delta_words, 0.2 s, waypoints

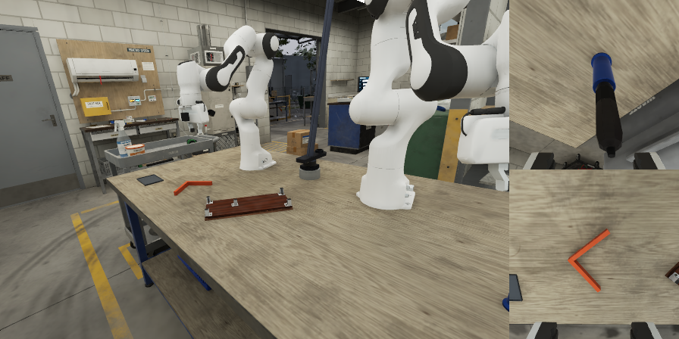R -276 140 1091, 0 100 0, 67 1 -74, 55. L 443 172 371, -3 97 -24, 99 0 -13, 59. Camera 1168, -2 30 95, 100 7 0

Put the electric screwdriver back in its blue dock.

R right 0 L left 21 up 15 away 32 tipaway 4 cw 12 tipright 1 close 4
